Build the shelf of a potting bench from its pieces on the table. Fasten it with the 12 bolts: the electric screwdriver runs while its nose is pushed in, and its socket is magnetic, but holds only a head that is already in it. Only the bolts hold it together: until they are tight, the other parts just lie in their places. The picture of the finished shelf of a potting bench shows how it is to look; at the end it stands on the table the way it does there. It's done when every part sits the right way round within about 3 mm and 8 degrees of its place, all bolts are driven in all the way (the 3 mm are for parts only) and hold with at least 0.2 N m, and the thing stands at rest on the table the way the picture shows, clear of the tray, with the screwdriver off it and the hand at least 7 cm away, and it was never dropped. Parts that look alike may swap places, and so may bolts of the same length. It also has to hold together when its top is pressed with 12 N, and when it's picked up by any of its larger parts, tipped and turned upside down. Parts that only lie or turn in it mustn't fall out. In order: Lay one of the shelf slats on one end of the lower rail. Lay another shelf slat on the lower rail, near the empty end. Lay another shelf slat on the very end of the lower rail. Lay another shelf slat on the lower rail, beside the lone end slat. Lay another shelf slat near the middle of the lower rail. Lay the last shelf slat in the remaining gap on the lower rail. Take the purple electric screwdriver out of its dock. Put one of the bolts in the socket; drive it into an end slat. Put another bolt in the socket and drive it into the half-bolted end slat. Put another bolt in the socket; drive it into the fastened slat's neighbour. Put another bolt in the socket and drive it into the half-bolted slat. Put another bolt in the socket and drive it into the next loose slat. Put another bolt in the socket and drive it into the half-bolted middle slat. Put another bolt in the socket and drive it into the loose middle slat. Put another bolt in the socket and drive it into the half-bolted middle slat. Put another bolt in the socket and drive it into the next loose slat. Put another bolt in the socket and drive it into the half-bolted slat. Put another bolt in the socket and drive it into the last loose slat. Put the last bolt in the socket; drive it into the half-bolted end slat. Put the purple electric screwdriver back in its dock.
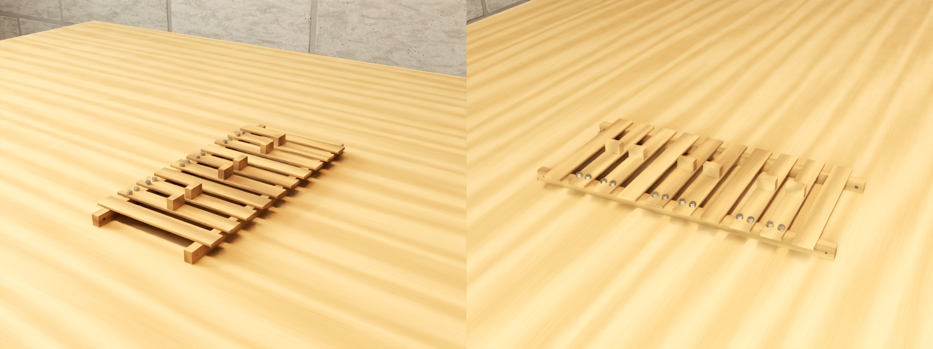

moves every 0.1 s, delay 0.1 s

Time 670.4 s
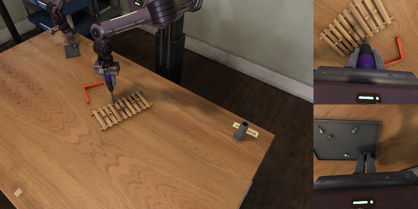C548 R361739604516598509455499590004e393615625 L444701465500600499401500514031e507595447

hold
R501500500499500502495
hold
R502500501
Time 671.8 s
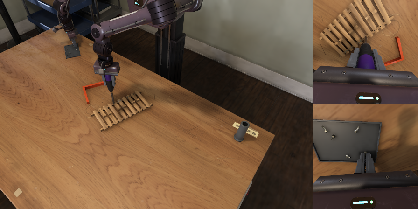C548 R361739604505600503455500589001e395609627 L444701465500600500401500514031e507595447

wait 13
R501496501
R502491500e503499504
R506484493498500500500
R511480485497498501500
R520482476495496503500
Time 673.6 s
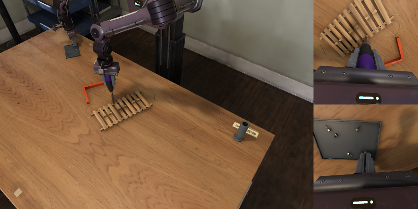C548 R362735603505600502455501589001e396607629 L444701465500600500401500514031e507595447

R527487465493495504500
R531492460492494504500
R531494459491494504500
R531496461491494504500
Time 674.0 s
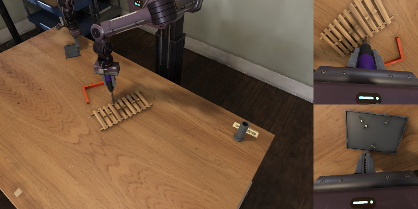C548 R372730589500600493448506586001e399601631 L444701465500600500401500514031e507595447

R532497461492494505500
R532498460492494505500
R532498459492494505500
R532498460492494505500
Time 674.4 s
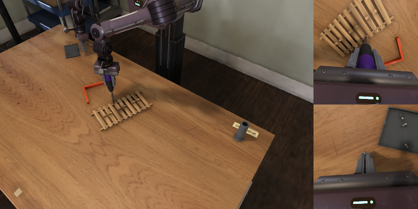C548 R385728571494598481440512579001e399601631 L444701465500600500401500514031e507595447

R531498460492494506500
R531498460492495506500
R531498460492495506500
R531498460492494506500
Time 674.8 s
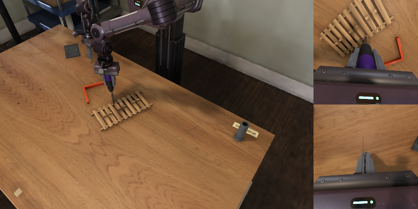C548 R399728553488594469433516572001e395609628 L444701465500600500401500514031e507595447

R532498460492494506500
R533498460493495507500
R532499460493495507500e494541480
R531499459492495507500
